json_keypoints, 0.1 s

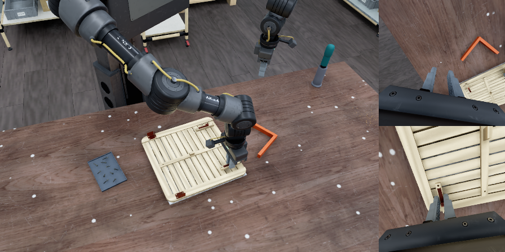R 548 -65 42, -1 1 -100, -91 41 1, 11. L 430 275 203, 0 0 -100, 37 -93 0, 28. Base. Camera 892 -687 1007, -44 51 -74, 75 67 1
{"right": {"points": [549.0, -65.8, 161.7, 562.2, -71.0, 41.6, 534.2, -58.3, 41.9]}, "left": {"points": [430.0, 275.6, 322.6, 438.9, 253.0, 202.7, 421.1, 297.1, 202.6]}, "base": [0.0, 0.0, 0.000]}

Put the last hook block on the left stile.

{"right": {"points": [547.7, -65.6, 160.1, 556.5, -69.0, 40.0, 537.9, -60.6, 40.1]}, "base": [0.2, 0.0, 0.000]}
